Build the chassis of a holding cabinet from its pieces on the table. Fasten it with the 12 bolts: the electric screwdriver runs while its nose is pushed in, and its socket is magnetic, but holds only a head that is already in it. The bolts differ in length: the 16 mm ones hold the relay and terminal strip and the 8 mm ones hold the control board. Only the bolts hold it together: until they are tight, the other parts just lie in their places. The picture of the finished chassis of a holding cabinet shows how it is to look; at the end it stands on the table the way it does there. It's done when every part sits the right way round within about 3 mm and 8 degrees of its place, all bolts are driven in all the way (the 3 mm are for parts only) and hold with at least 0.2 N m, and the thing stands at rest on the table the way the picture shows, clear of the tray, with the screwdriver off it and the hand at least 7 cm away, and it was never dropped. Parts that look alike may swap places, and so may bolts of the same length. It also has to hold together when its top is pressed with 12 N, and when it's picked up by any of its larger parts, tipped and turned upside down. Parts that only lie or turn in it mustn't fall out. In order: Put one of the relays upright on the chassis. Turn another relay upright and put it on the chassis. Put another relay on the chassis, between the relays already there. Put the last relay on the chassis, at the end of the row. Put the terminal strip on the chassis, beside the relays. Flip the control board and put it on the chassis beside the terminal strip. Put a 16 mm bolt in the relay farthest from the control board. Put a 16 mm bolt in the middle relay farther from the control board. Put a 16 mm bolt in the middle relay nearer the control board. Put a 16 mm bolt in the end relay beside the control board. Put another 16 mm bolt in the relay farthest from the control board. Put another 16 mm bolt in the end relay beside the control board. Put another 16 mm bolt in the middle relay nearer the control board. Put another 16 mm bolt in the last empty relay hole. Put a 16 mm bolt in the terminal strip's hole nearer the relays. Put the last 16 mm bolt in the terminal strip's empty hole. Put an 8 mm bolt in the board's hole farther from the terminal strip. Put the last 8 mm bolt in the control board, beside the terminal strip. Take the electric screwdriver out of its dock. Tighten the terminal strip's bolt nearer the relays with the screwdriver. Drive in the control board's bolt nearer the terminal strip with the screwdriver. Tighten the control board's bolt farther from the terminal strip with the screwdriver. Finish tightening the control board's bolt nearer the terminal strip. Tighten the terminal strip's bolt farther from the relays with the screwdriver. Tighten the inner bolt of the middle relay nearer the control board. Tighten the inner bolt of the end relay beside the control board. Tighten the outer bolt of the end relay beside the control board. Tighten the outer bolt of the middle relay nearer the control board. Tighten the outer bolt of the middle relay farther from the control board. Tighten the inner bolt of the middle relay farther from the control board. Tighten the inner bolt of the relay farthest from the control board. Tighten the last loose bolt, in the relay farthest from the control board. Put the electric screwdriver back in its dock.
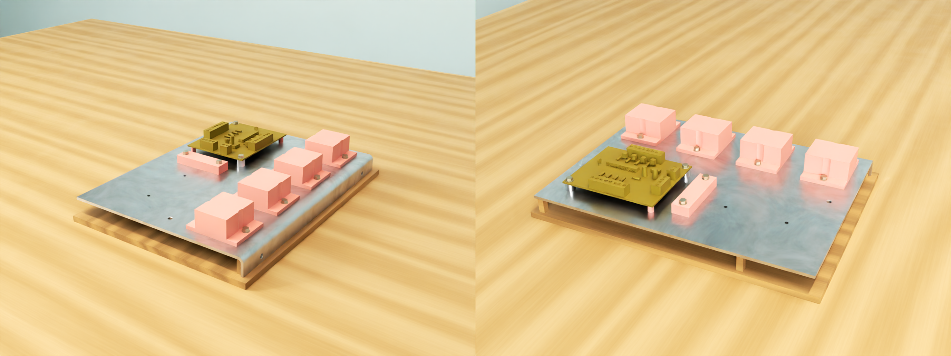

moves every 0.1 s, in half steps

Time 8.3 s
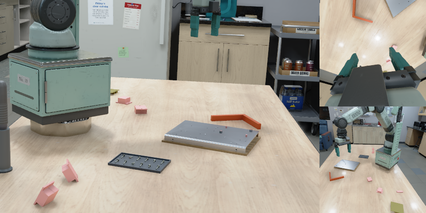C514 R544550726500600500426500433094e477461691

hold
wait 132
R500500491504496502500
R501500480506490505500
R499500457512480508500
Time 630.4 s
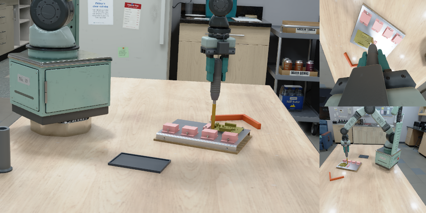C514 R549576655501600501405501468031e487464660

R500506500
R500506500
hold
hold
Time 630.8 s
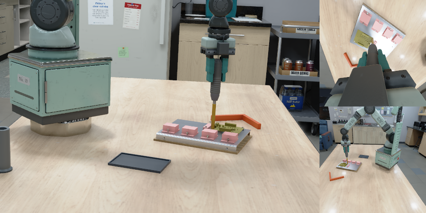C514 R549576655501600501405501468031e487464660

R500506500
hold
R500506500
hold
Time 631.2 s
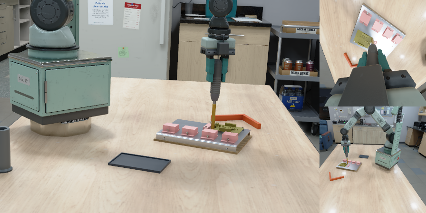C514 R549577655501600501405501469031e487464660

R500506500
hold
R500508500
hold
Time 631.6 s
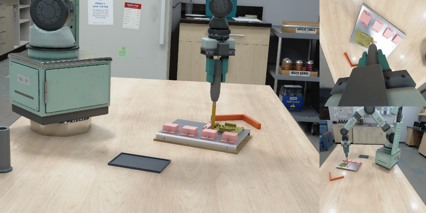C514 R549577655501600501405501468031e488464660

hold
hold
hold
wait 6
Re504504506
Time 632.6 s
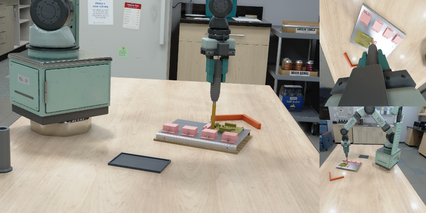C514 R549577655500600501405501468031e488464660

hold
R498508499
hold
R500498500
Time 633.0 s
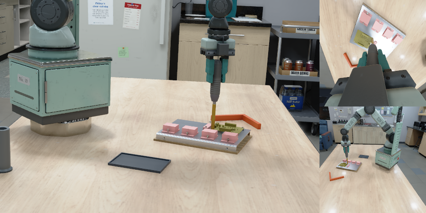C514 R549577655501600501405501468031e488464661

R500472500
R500456500
R501464498
hold
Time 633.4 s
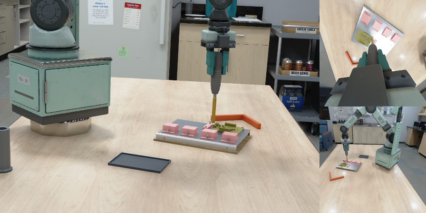C514 R549571655501600501405501468031e485461661

hold
hold
hold
hold
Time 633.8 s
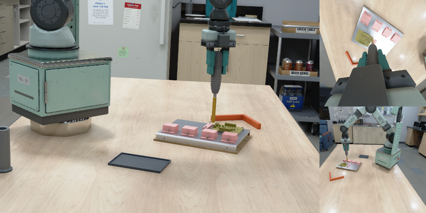C514 R549571655501600501405501469031e485461661

hold
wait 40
R500496504
R498488513
R499484529
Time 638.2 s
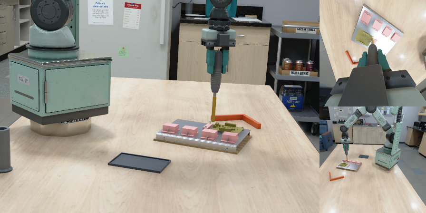C514 R549570656501600501405501469031e484461662

R499486551
R497490559
R499494551499498502500
R500498531
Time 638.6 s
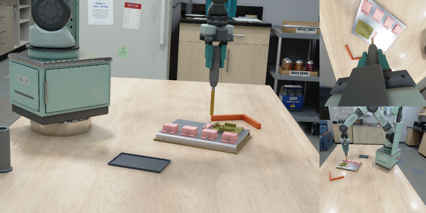C514 R548568666501600501405501468031e483460667

R499500515500500500500
hold
hold
hold
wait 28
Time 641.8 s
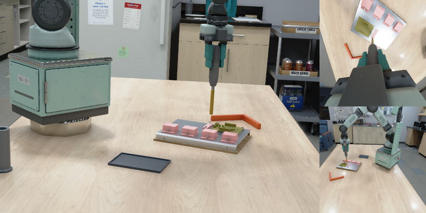C514 R548568669500600501405500468031e483460668

R500502500
R497510505498500499500
R497518505
R499520502
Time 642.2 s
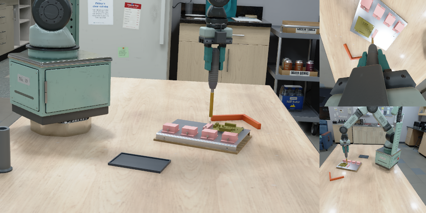C514 R548571670501600500405500468031e484461669

R500518500
R500512500
R500508500
R500506500
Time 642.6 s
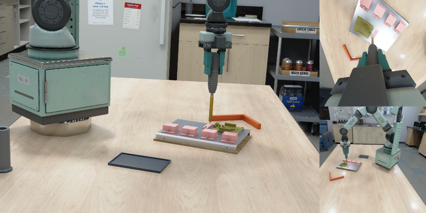C514 R548574670501600500405501468031e485462669

R500504500
R499502502
hold
hold
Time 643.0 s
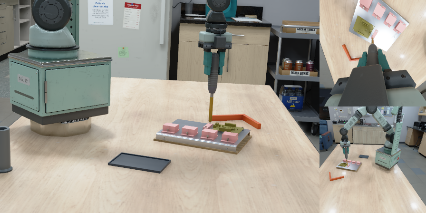C514 R548574670500600500405500468031e485463669

hold
hold
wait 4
R500506500
hold
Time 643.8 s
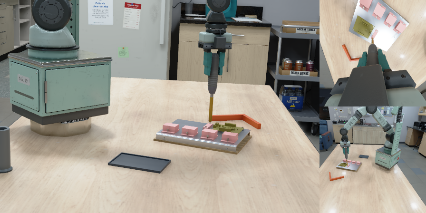C514 R548574670500600500405500468031e486463669

R500506500
R500508500
hold
hold
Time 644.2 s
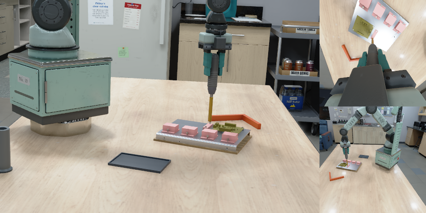C514 R548575670500600500405500468031e486463669

hold
hold
hold
R498506499
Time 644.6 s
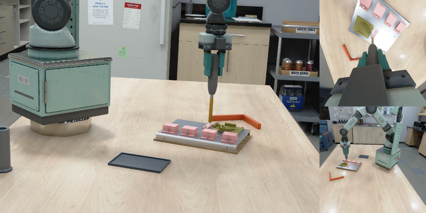C514 R548575670501600500405501468031e486463669

hold
hold
hold
hold
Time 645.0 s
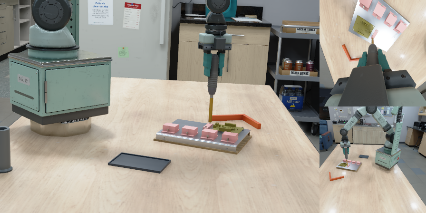C514 R548575670501600500405501468031e486463669

hold
hold
R500506500
hold
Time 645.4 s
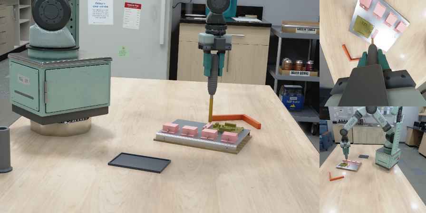C514 R548575670501600500405501468031e486463669

R500506500
hold
R498508499
hold
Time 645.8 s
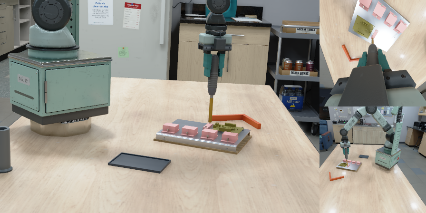C514 R548576670501600500405501468031e486463669

hold
hold
hold
hold
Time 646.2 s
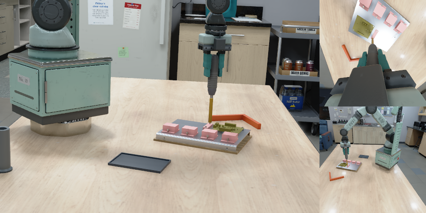C514 R548575670501600500405501468031e486463669

hold
hold
R500506500
hold
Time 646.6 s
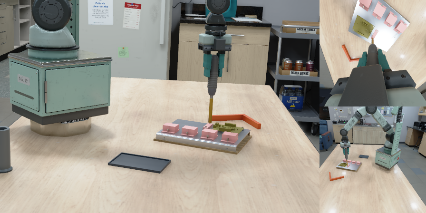C514 R548576670501600500405500468031e486463669

R501506498
hold
hold
R498506499
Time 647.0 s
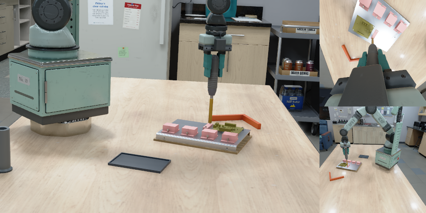C514 R548576670500600500405500468031e486463669

hold
R500506500
hold
hold
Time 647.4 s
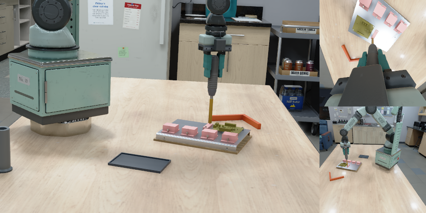C514 R548576670500600500405500468031e486464669

R498506499
hold
hold
R500508500
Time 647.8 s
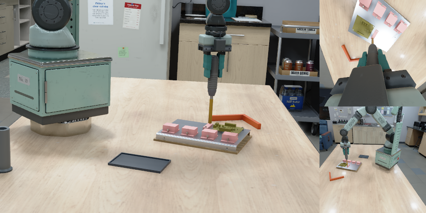C514 R548576670500600500405501468031e486463669

hold
hold
hold
hold
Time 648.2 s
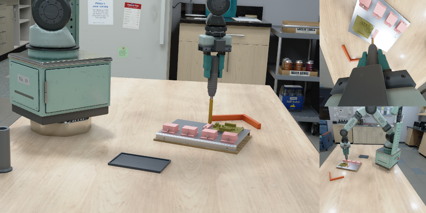C514 R548576670500600500405500468031e487464669

hold
hold
hold
R498508499
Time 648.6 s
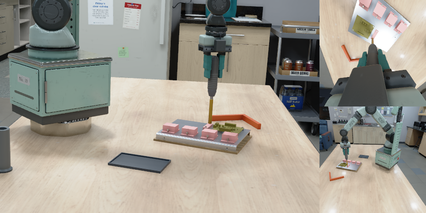C514 R548577670500600500405500468031e487464669

hold
hold
hold
hold
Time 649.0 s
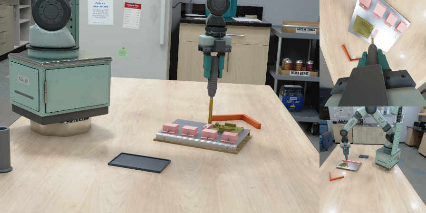C514 R548577670500600500405500468031e487464669

R500508500
hold
hold
hold
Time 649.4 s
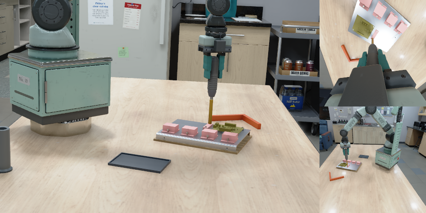C514 R548577670500600500406500467031e487464669

hold
hold
hold
hold
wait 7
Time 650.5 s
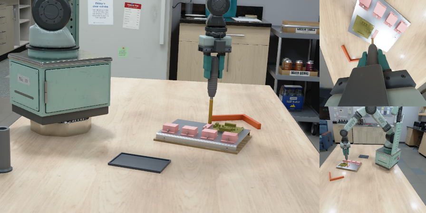C514 R548577670500600500405500468031e487464669

R498502499
R498498499
R504498493504500502500
R503500486510500503500
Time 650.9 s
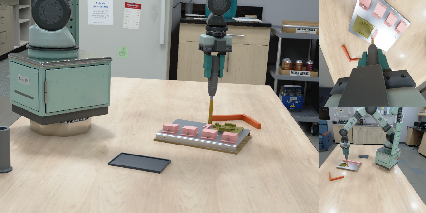C514 R548576669499600503405500468031e487464668

R506502474518500504500
R509502469521500506500
R508502466523502507500
R510502467523500507500
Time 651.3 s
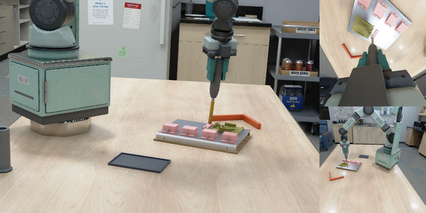C514 R550577662496598520405502468031e489467656

R510500467523500507500
R510500471519500507500
R506500479513500504500
R503498486508500502500
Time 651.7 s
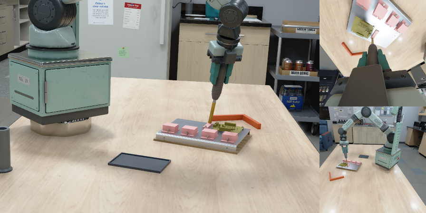C514 R551578658491594533405502468031e492472645

R501494494
R501490498
R501482498
R502470496
